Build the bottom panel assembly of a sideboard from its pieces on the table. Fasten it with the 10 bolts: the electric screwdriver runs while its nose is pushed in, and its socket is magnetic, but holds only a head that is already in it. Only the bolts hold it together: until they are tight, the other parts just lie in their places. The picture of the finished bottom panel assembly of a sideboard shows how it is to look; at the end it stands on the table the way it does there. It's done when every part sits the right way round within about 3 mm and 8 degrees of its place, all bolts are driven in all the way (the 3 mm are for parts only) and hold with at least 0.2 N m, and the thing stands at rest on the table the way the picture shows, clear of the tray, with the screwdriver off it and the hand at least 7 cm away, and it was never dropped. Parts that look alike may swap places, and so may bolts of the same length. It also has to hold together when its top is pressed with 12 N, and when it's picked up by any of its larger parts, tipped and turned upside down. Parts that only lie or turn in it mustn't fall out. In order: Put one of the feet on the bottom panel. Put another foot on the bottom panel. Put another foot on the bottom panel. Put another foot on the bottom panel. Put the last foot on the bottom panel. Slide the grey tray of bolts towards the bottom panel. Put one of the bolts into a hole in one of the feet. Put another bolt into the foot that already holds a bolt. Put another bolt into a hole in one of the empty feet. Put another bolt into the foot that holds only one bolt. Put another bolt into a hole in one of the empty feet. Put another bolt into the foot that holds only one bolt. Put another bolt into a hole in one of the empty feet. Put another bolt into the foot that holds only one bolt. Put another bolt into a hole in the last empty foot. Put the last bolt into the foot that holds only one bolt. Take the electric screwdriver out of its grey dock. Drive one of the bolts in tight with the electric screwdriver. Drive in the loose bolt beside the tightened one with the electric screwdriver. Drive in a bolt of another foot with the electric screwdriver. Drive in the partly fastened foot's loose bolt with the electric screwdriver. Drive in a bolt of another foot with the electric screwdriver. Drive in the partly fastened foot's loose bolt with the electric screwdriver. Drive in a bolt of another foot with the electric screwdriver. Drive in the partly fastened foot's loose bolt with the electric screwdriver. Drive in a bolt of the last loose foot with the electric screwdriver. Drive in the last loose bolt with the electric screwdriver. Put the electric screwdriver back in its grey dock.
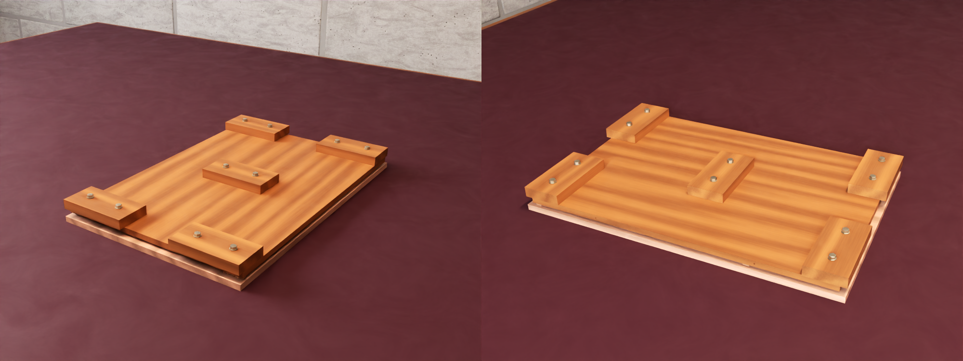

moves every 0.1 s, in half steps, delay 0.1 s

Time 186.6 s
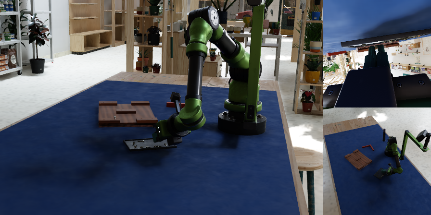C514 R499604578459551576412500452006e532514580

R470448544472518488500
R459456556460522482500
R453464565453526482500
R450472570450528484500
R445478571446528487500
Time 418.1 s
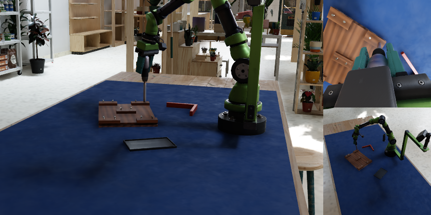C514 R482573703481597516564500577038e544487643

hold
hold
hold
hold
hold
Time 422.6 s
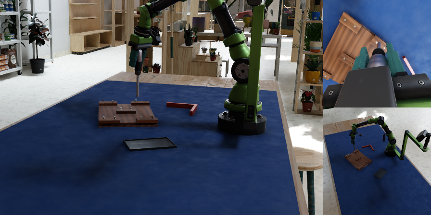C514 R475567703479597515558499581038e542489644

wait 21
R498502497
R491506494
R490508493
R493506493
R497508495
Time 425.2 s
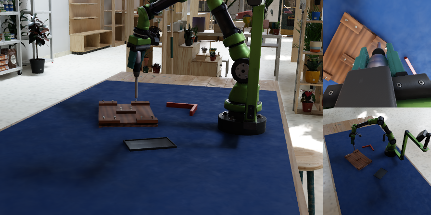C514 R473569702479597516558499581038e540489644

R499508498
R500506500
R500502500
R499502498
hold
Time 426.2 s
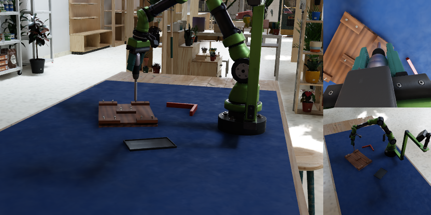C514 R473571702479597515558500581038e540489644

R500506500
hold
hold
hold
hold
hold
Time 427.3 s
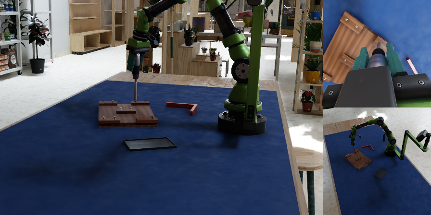C514 R473571702479597515558500581038e540489644

hold
hold
hold
hold
hold
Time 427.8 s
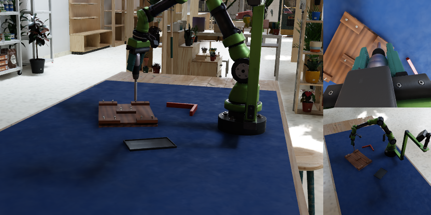C514 R473571702479597515558500581038e540489644

hold
R501506502
R501508502
R501510502500500500500
R500510500
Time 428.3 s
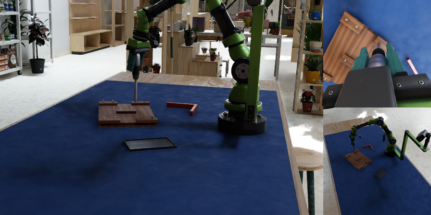C514 R473571702479597515558500581038e540490644

R502510499
R502510499
R500512500
hold
hold
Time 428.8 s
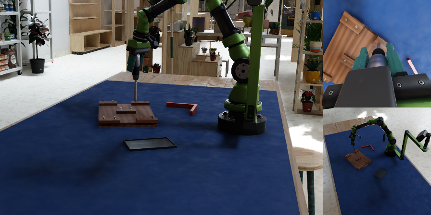C514 R473572702479597515558500581038e540490644

R500512500
hold
hold
hold
R502512499
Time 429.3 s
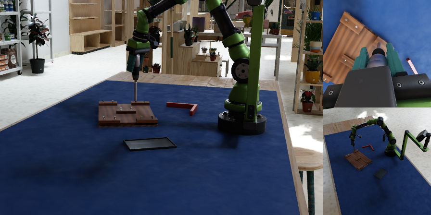C514 R473572702479597515558500581038e539490645

hold
hold
hold
R502512499
hold
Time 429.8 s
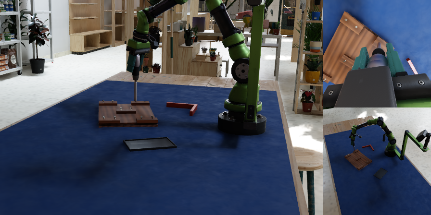C514 R473572702479597515558500581038e539490644

R502512499
hold
R502514499
hold
hold
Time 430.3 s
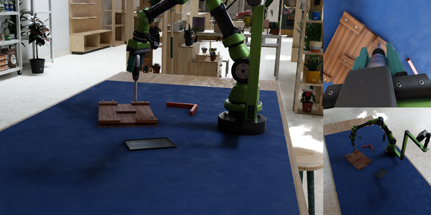C514 R473572702479597515558500581038e540490645

R502512499
hold
hold
R502512499
R502514499
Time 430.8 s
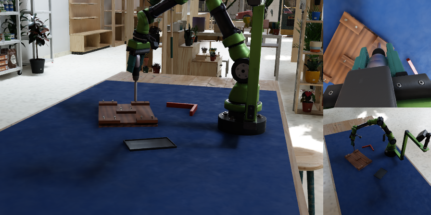C514 R473572702479597515558500581038e540490644

hold
hold
hold
hold
hold
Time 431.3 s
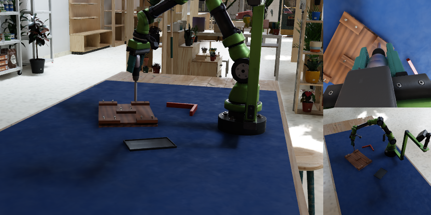C514 R473572702479597515558500581038e539490645

hold
hold
hold
hold
hold
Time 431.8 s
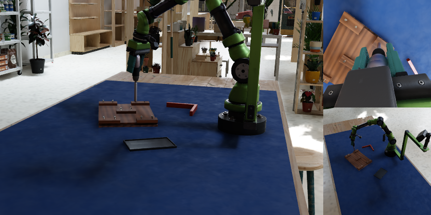C514 R473573702479597515558500581038e539490645

R502512499
R502514499
hold
hold
hold
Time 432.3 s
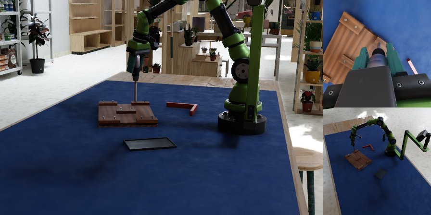C514 R473573702479597515558500581038e539490645

R502512499
hold
hold
R502514499
hold
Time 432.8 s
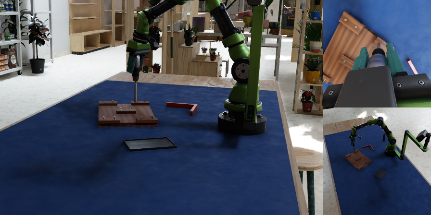C514 R473573702479597515558500581038e539490645

R502512499
hold
R502512499
hold
R502514499
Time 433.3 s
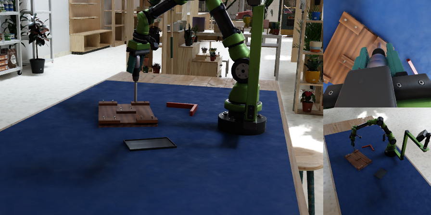C514 R473573702479597515558500581038e539490645

hold
hold
hold
R502512499
hold
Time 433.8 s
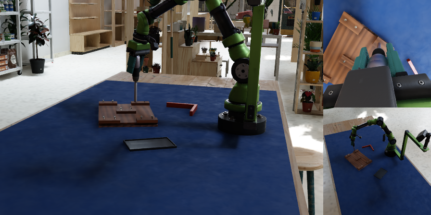C514 R473573702479597515558500581038e539490645

hold
R502514499
hold
hold
hold
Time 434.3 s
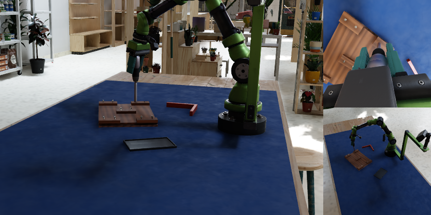C514 R473573702479597515557500582038e539490645

hold
hold
hold
Re511500519
hold
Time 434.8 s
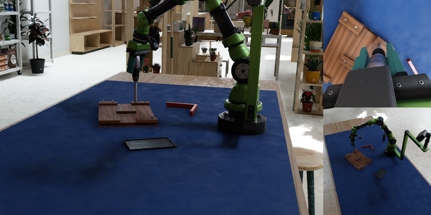C514 R473573702479597515558500581038e540490646

hold
hold
hold
hold
hold
hold
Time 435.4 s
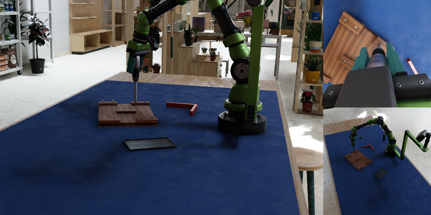C514 R473573702479597515558500581038e541490647

hold
hold
hold
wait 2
R502508499
R502500499
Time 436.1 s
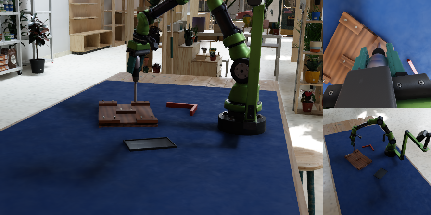C514 R473573702479597515558500581038e541490647

R506498505495500503500
R514502517485500510500
R520506525477500516500
R523510528476500517500
R521512526476500517500
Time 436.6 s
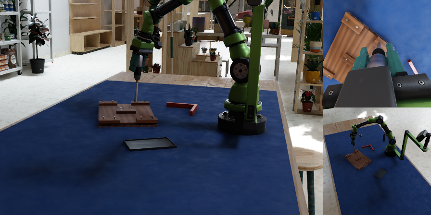C514 R475573705471596505558513581038e544490652

R521514526476500517500
R520516525476500517500
R519518523476500517500
R516510518479500512500
R509496509
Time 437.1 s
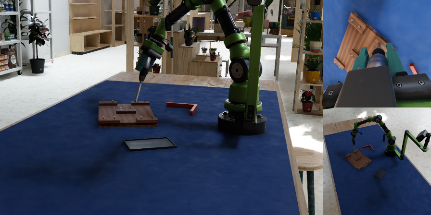C514 R481575713454586480552545573038e548495667

R503482498500500500500
R501472492505500497500
R500474486510502490500
R498476477518504484500
R498478470525504480500
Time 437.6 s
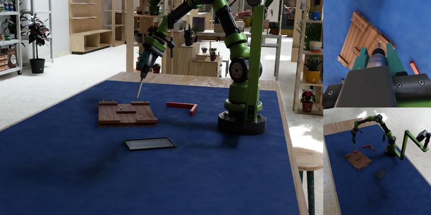C514 R482571712457589485555539574038e549491660

R497480465528504477500
R497484465526506479500
R498492467525506480500
R497498472523504481500
R498498480517502486500
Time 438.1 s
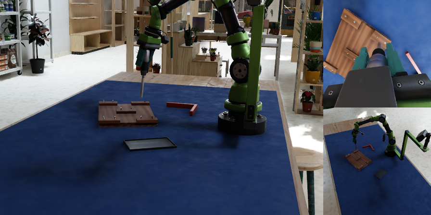C514 R482567703473596508562511577038e550486647

R499498488509502491500
hold
hold
R500498500500500500500
hold
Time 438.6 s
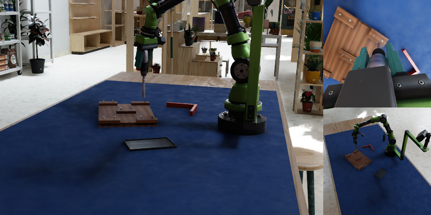C514 R481567700481597517564499577038e549485644

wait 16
R501500502
R504506509
R508512514
R507512513
R503510508
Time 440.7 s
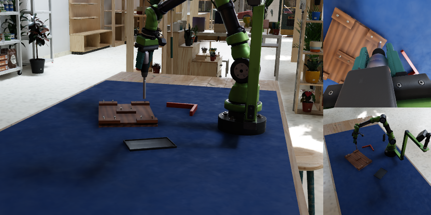C514 R482569703480597517564499577038e548486645

R501510504
R501510502
R500508500
R500506500
R500504500
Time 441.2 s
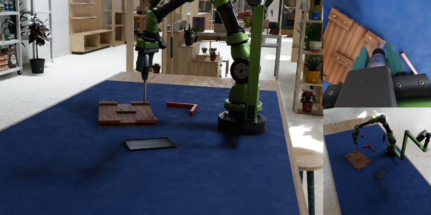C514 R482572703481597517564499577038e547486646

R500506500
R500508500
R500510500
R500512500
R500514500
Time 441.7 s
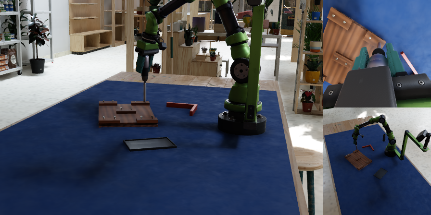C514 R482573703481597517563499578038e547487646

hold
hold
hold
hold
hold
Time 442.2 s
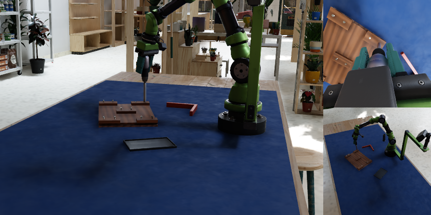C514 R482573703481597517564499577038e547487646

hold
hold
hold
hold
hold
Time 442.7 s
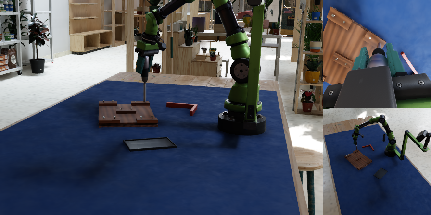C514 R482573703481597517564499577038e547487646

hold
hold
hold
hold
R500506500
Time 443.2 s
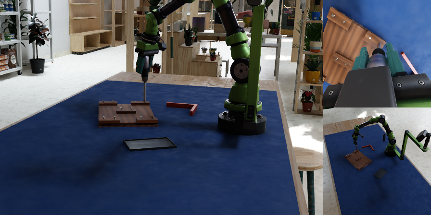C514 R482573703481597517564499577038e547487646

R502498499
R495496493505500497500
R487502482515500487500
R480504475522500482500
R479508474522500479500
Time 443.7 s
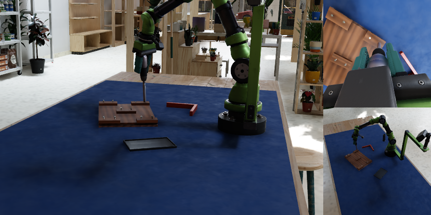C514 R480572700487596525563489577038e546487644

R479510474522500479500
R479512474523500481500
R479514474520500480500
R478514476520500480500
R483508480517500486500
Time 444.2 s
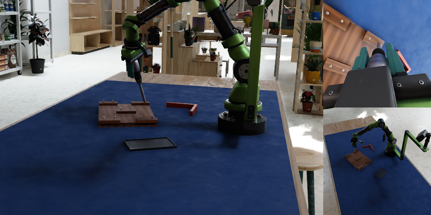C514 R474575693507587549558456569038e533492634

R491494491508500494500
R497480500
R496474501497502502500
R488474504492508506500
R481478508488516511500
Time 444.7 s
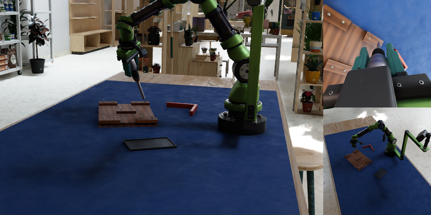C514 R472571692509586549559456567038e532492633

R474484511486522515500
R469484512487522517500
R469486512488522518500
R470488514487524519500
R469492515487524519500
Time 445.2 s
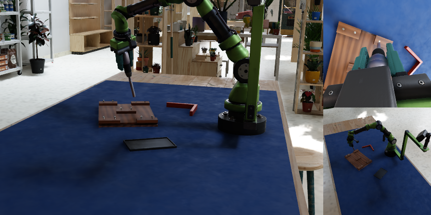C514 R465567695505593537577473558038e529495638

R469496515490524520500
R469498515490522520500
R469500515491522521500
R474500511493520517500
R481500508497512512500
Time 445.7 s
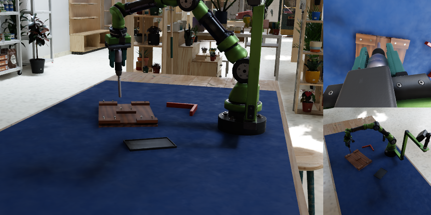C514 R455567699493596526592496540038e525499644

R489500505497508507500
hold
hold
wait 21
R496502501
R490506503
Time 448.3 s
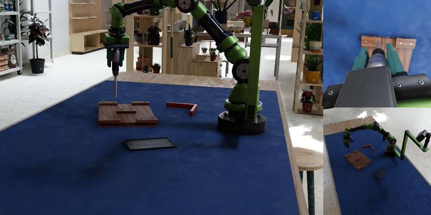C514 R454567699491596525593499536038e525500645

R485508503
R488508501
R493508500
R497508500
R500506500
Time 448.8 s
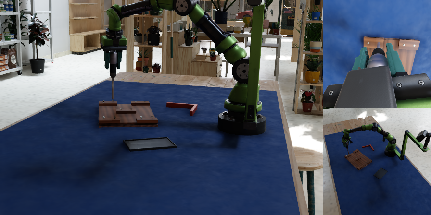C514 R451570700491596525593499536038e522503646

hold
R499504498
R500506497
hold
R502508499498500501500
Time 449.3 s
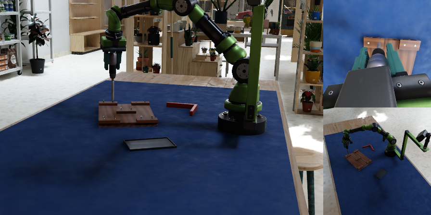C514 R451570700491596526593499536038e522503646

R500510500
R500510500
R499510498
R502510499
hold
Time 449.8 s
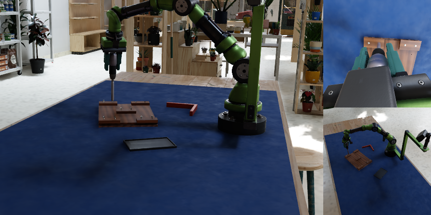C514 R451571700491596525593499537038e522503646

hold
R499506498500500500500
hold
R500506500
hold
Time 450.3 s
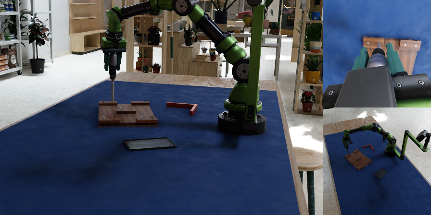C514 R451571700491596525593499537038e522503646

hold
hold
hold
hold
hold
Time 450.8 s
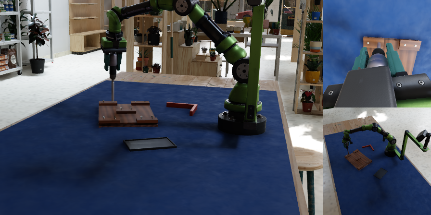C514 R451571700491596525593499537038e522503646

hold
hold
hold
hold
hold
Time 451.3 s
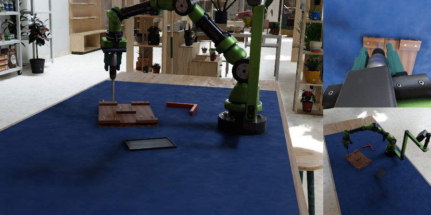C514 R451571700491596525593499537038e522503646

hold
hold
hold
hold
R500508500
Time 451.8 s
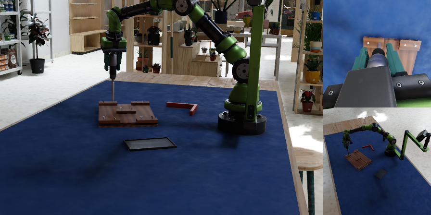C514 R451571700491596525593499537038e522503646

R500510500
R500512500
hold
R500512500
hold
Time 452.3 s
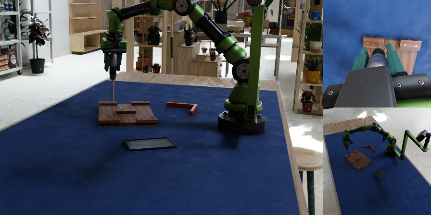C514 R451571700491596525593499537038e522503646

R499512498
hold
R500514500
hold
hold
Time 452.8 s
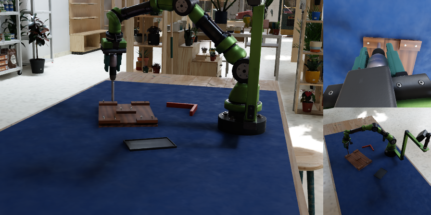C514 R451572700491596525593499537038e522503646

hold
hold
hold
R500514500
hold
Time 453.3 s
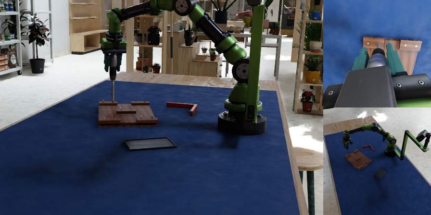C514 R451572700491596525593499537038e522503646

hold
hold
hold
R500514500
hold
